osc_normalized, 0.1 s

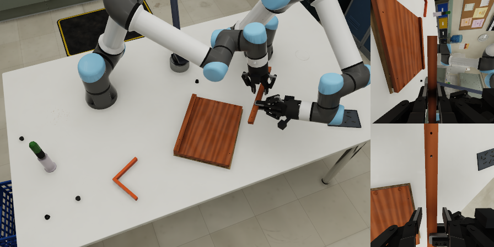R 422 195 207, 18 19 -97, 65 71 26, 40. L 484 174 184, -65 -72 -26, -17 -19 97, 14. Camera 1102 -385 1228, -52 19 -83, 35 94 0

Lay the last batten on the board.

[0.001, 0.002, -0.014, 0.000, 0.000, 0.000, 0.06, 0.000, 0.000, 0.000, 0.000, 0.000, 0.000, 1.00]
